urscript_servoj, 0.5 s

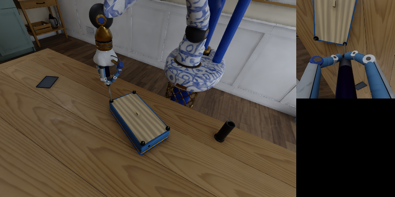R joints 8 35 -31 99 23 51 -4, 475 -242 195, 1 -1 -100, 73 -69 1, 22, tips 0 -18 143, 14 -3 141, -18 17 144. Torso joints 563. Base. Camera 854 130 577, -67 -30 -68, -48 87 9
servoj([0.1325, 0.6144, -0.5348, 1.7324, 0.3957, 0.8865, -0.0765])
rq_move(215)
set_thumb([0.000, -0.018, 0.143])
set_index([0.014, -0.003, 0.141])
set_middle([-0.018, 0.017, 0.144])
set_torso([0.563])
set_base([0.000, 0.000, 0.0000])

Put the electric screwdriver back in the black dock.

servoj([0.1350, 0.6360, -0.5289, 1.7309, 0.3997, 0.8761, -0.0755])
rq_move(241)
set_thumb([-0.002, -0.004, 0.136])
set_index([0.005, 0.003, 0.139])
set_middle([0.003, -0.008, 0.127])
set_base([0.000, 0.000, 0.0003])
